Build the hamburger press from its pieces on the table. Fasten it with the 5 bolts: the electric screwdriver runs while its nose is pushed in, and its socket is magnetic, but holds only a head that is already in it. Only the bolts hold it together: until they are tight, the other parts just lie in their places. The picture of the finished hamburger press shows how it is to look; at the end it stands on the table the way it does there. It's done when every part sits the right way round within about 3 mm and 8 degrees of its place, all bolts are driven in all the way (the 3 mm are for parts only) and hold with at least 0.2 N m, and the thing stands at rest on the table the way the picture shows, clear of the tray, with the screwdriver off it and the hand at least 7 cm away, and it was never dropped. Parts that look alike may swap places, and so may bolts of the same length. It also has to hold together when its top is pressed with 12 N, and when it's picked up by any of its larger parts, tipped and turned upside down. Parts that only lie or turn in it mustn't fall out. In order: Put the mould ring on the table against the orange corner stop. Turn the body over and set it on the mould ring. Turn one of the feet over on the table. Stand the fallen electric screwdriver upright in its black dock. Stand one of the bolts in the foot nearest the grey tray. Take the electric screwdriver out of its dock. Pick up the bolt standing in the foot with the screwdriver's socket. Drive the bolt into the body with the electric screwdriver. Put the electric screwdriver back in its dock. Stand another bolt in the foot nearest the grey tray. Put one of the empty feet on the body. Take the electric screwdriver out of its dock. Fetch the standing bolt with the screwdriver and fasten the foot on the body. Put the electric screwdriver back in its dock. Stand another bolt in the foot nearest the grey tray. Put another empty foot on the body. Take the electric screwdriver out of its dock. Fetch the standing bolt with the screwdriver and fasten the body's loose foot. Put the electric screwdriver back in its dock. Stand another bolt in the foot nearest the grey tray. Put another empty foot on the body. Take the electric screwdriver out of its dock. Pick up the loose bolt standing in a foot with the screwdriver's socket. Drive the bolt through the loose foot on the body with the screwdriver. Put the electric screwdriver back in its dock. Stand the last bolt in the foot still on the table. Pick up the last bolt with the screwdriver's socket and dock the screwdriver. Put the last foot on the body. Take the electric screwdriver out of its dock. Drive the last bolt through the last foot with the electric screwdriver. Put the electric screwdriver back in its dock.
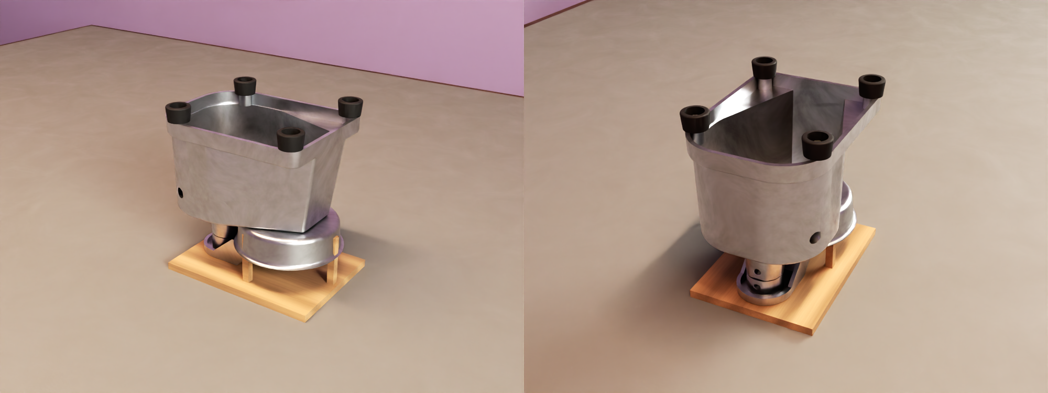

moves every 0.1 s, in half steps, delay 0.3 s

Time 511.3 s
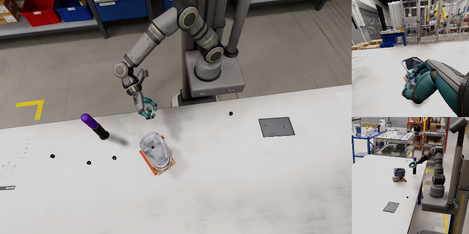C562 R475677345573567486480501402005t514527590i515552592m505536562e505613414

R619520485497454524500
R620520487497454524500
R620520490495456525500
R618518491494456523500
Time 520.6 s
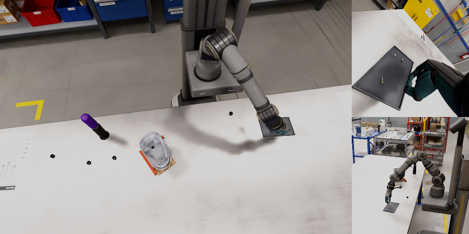C562 R608711335499600499599501488000t515534589i516545591m505537554e536621383

hold
hold
hold
hold
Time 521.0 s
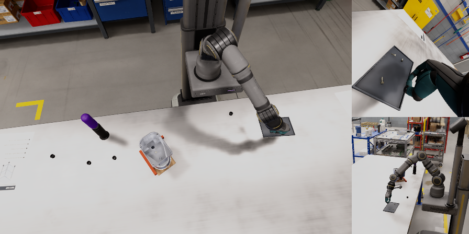C562 R608711335499600499599501488000t515534590i516545591m505537555e536621383

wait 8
R494490501500498500500
R485474506500496500500
R467458518500490500500
R438454533500480500500
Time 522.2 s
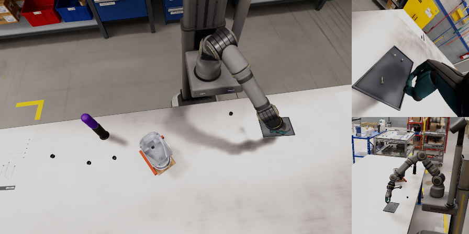C562 R608711335499600499599501488000t515534590i516545591m505537555e536621383

R412458548500470500500t500502500
R395470554502462499500
R388480558502458499500
R386488559502458499500t500502499i501497498
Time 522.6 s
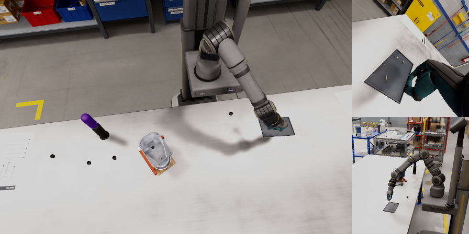C562 R602706338499600499600501494000t515534590i516545591m505537555e533618387

R385494560502458499500
R386500562503458501500
R392510561503462501500
R401522556501468502500
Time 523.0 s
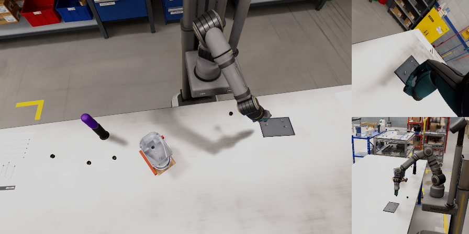C562 R585702347499600498599501515000t515534590i516545591m505537555e524614395

R420532546501476502500
R444540530
R467538518
R484528509i500497499
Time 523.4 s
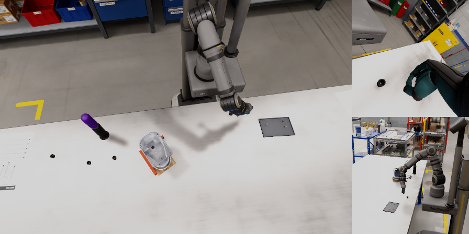C562 R568704357499600498594501535000t515534590i516545591m505537555e519611403

hold
hold
hold
hold
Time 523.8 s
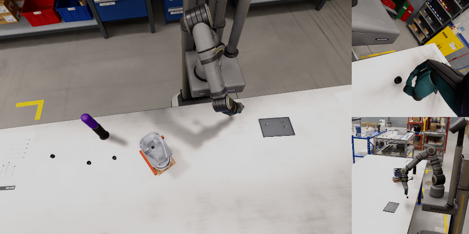C562 R563710360499600499592501539000t515534590i516545591m505537555e516612402

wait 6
R499502503
R498506505
R497512511
R496516514
R496518514
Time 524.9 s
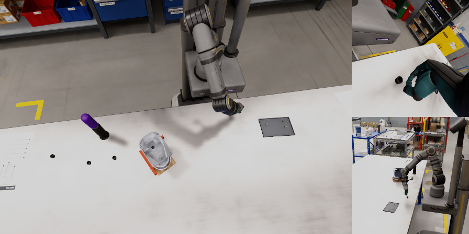C562 R563710360499600499592502539000t515534590i516545591m505537555e516612402

R497516511
R498514508
R497512504
hold
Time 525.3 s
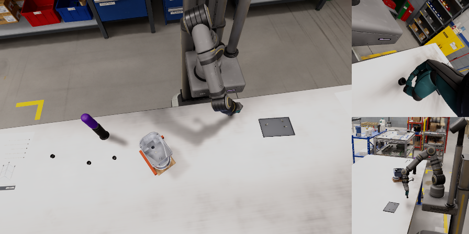C562 R562712362499600499592501539000t515534590i516545591m505537555e516612402

R500504500
hold
hold
hold
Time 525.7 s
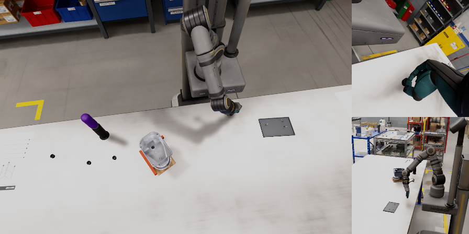C562 R562714363499600499592501539000t515534590i516545591m505537555e515613401

hold
hold
hold
R499498498
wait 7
Rt500501500i500499500
Rt500499500i500501500
hold
Rt500498500i500502500
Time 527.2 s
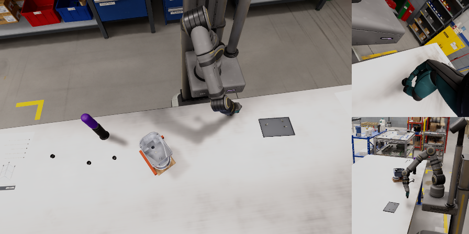C562 R562714363499600499592502539000t515534590i516545591m505537555e515613401

Rt500494500i499506500m500500502
Rt500494500i499506500m500498503
Rm500498504
Rt500497500m500499503
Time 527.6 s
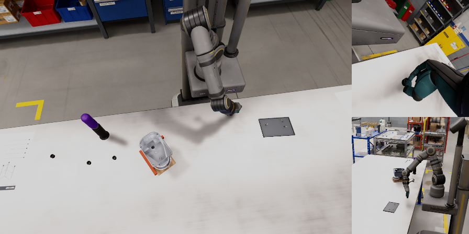C562 R562714363499600499592502539000t515533590i516546591m505537555e515613401

Rm500501504
hold
R501498497
R502496495
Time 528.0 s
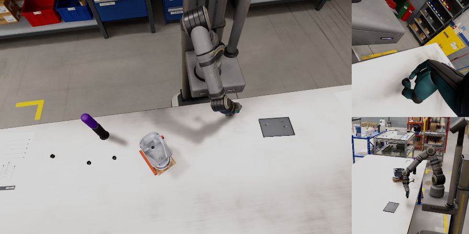C562 R562714363499600499592502539003t515528590i515552591m505535559e515613401

R506496490
R508498485
R508500482
R507500480
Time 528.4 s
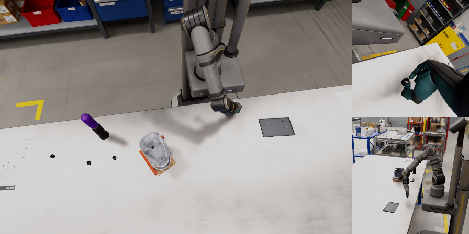C562 R562714363499600499592502539005t515526590i515552591m505536562e515613401

R506500485
hold
hold
hold
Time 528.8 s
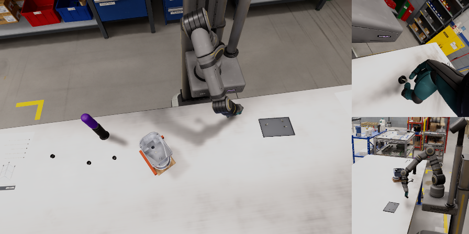C562 R563714361499600499592501539005t515526590i515552591m505536562e515614399

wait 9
Rt499504500i500497500
R496500497t500505500i501496501
R496502497t500505500i501496500
R494502501i500495500
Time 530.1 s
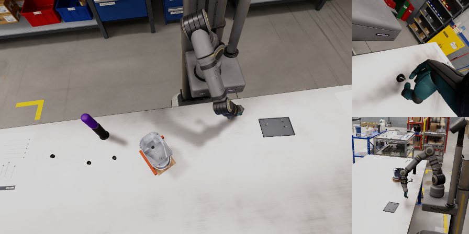C562 R564714360499600499592502539005t515527590i515552591m505536562e515615399

R496502505t500503500i500495500
R495500507i500495500
R496500509t500503500i501496500
R496500509t500504500
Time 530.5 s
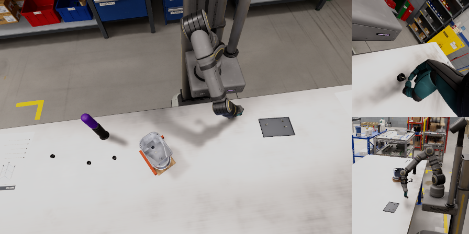C562 R563714360499600499592501539000t515532591i515547592m505536562e515615398

R496500509t500500499i500498499
R496500509t501507496i502492495m500500499
R497498506t502515489i503485488m500500498
R497492504t504522483i505480482m500500497
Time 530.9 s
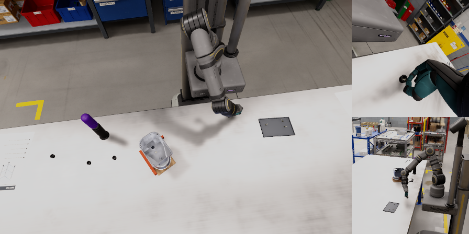C562 R563714361499600499592502539000t515534591i516544592m505536562e515614399

R499486498m500500497
R502482495m500500497
R503480489m500500497
R505482488t504522483
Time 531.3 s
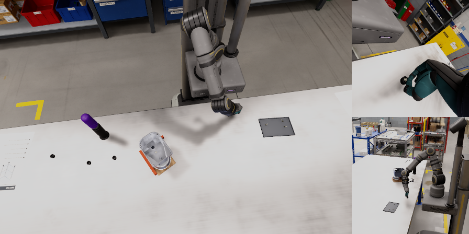C562 R562714362499600499592501539000t515535590i516542591m505536559e515614400

R503486489m500500497
R502490492
Rt504521483m500500498
Rt504521484i505481483m500501498
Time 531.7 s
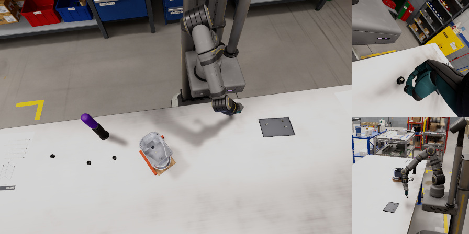C562 R563711361499600499592502539000t515535590i516542591m505536556e516613402

R500500500
Rm500501499
Rt504520484i505481484
hold
Ri505482484
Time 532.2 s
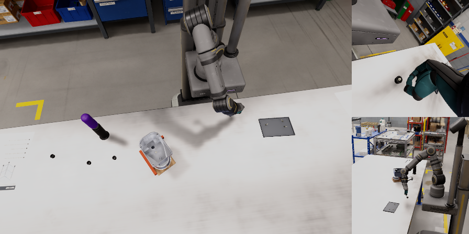C562 R563710360499600499592502539000t515536590i516542591m505537553e516612402

Rt504520485
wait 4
Rt503517487i504484488
Rt503515491i503484491m500499502
Rt502505503i500500507m499498514
Rt499482515i499524516m498512540
Rt498462513i502541513m499538549
Rt497457507i503542504m500549537
Rt499470499i505525498
Rt500485497i503512497m501520502
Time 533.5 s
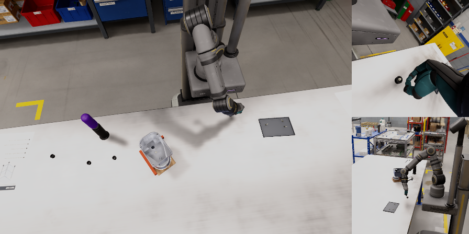C562 R563710360499600499592502539000t515534597i516546600m505535569e516612402

Rm501512499
hold
hold
hold
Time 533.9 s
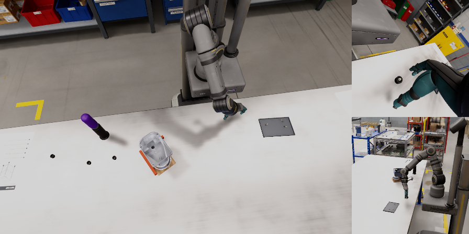C562 R563710360499600499592502539080t513493604i520587605m505582606e516612402

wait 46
R497496499
R489480497500502500500
R476458493500506500500t500502501i500497501m500496501
R448436485500516500500t500507501i500492501m500491500
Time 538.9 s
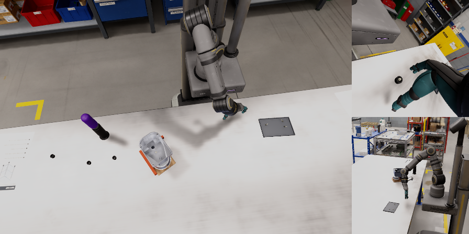C562 R563710360499600499592502539081t513490603i520589604m505590605e516612402

R423422480500526500500t500511501i500489501m500487500
R398418476502534499500t500512501i500488500m500488500
R385420473502540499500i500489499m500488500
R381426473502544499500t500506499i500489500m500488500
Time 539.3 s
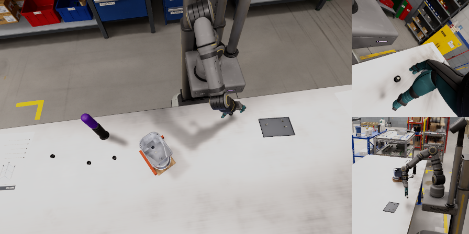C562 R559704359499600499594502535078t513493604i520583606m505584605e518610406

R379430474500546500500t500503498i500488500m500488500
R379432474500548500500t500506499i500495500m500495500
R378434473500548500500t500510500i500495500m500495500
R377436471500548500500t500501500i500499500m500499500
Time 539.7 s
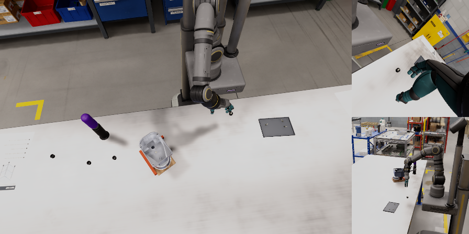C562 R541691355499600499599501514052t513505605i520569605m505569605e524606415

R377436471500548500500t500510499i500493499m500493498
R376434472501548502500t502524495i499485497m500486496
R375432470501548502500t503538487i498479494m499480493
R374432468501546502500t503533487m499486495
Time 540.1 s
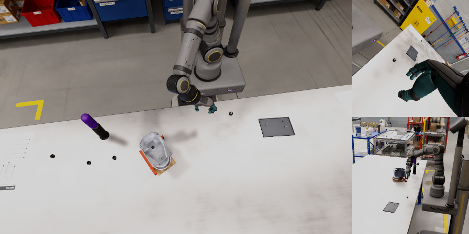C562 R522681351499600499599501487040t513511605i520563605m505563605e525605418

R374434468500546500500t498486504i501511503m500511504
R374436468500546500500m501516506
R374438468500546500500
R375438467500544500500
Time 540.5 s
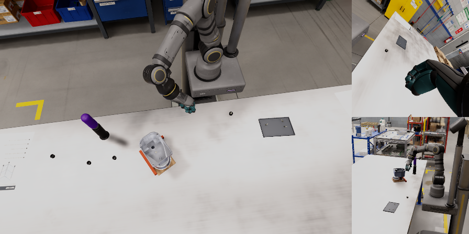C562 R502670346499600500592501462000t514542597i518547602m504545599e519607418

R380440467500542500500t500496500
R390444469498536501500
R401450472498530501500
R418458478499520503500
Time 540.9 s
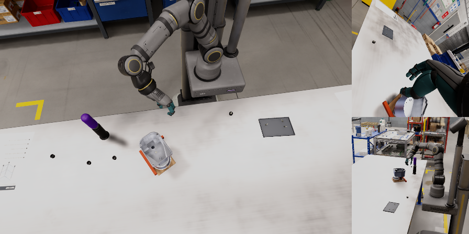C562 R482660341499600501580501440030t512518605i520561606m505561605e509611416

R437468484501512502500
R460480490
hold
hold
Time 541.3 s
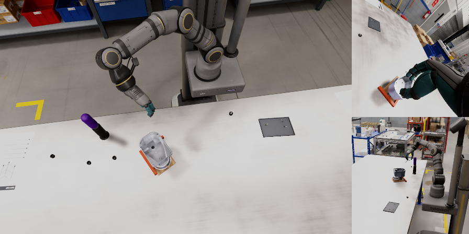C562 R466652337499600500570501428032t512517604i520561606m505561605e500617411

hold
hold
hold
hold
B500496500
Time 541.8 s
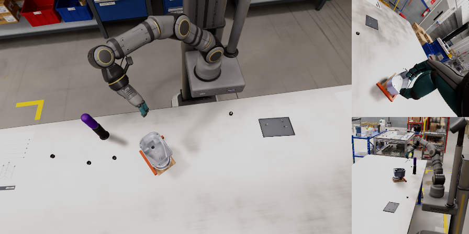C562 R462650336499600501569501427032t512517604i520561606m505561605e496621407

B500488500
B500477500
B500467499
B501458499
B501450499
B501442500
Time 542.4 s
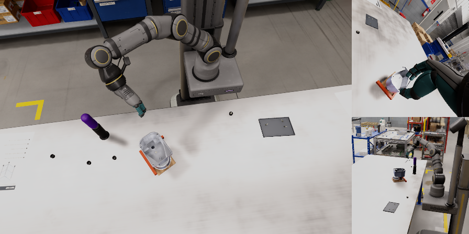C562 R458650336498600501569502427032t512517604i520561606m505561605e492621407

B501436499
B501431499
B501427499
B501424499
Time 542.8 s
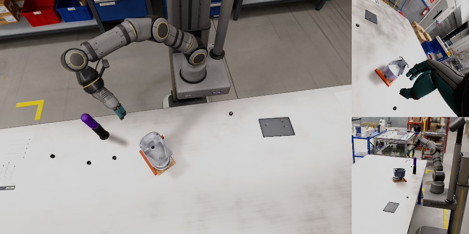C562 R439650334499600501568502427032t512517604i520561606m505561605e474621405

B501423499
B501424499
B501426499
B501429499
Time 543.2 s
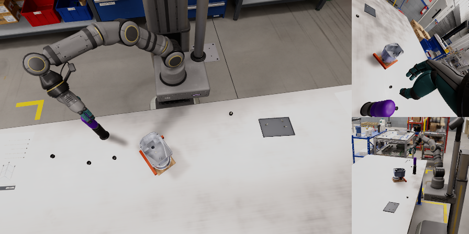C562 R411650331499600501568501427032t512517604i520561606m505561605e445621401

B500434499
B500440499
B501447500
B501455500
